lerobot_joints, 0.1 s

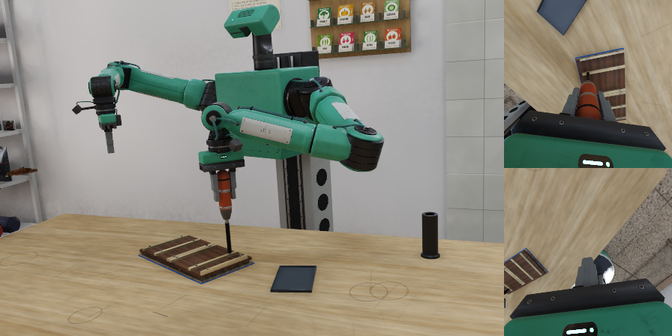R joints 122 56 -115 113 -74 85 77, 519 -291 273, 0 0 -100, -41 -91 0, 0. L joints 64 53 -57 114 80 -107 120, 527 277 187, 0 0 -100, 90 -43 0, 34. Torso joints 594. Base. Camera 1434 1324 528, -68 -70 -19, -71 70 -8
{"right_j1.pos": 121.6, "right_j2.pos": 56.1, "right_j3.pos": -115.5, "right_j4.pos": 113.4, "right_j5.pos": -73.8, "right_j6.pos": 84.9, "right_j7.pos": 77.1, "right_grip.pos": 0, "left_j1.pos": 64.2, "left_j2.pos": 52.8, "left_j3.pos": -57.0, "left_j4.pos": 114.0, "left_j5.pos": 80.0, "left_j6.pos": -106.7, "left_j7.pos": 119.6, "left_grip.pos": 31, "t1.pos": 594.4, "forward.pos": 0.0, "left.pos": 0.0, "turn_left.pos": 0.0}

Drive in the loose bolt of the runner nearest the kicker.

{"right_j1.pos": 121.5, "right_j2.pos": 56.1, "right_j3.pos": -115.5, "right_j4.pos": 113.4, "right_j5.pos": -73.8, "right_j6.pos": 84.9, "right_j7.pos": 77.2, "right_grip.pos": 0, "left_j1.pos": 60.9, "left_j2.pos": 52.0, "left_j3.pos": -53.3, "left_j4.pos": 114.1, "left_j5.pos": 78.3, "left_j6.pos": -108.2, "left_j7.pos": 119.2, "left_grip.pos": 0, "t1.pos": 594.7, "forward.pos": 0.0, "left.pos": 0.0, "turn_left.pos": 0.0}
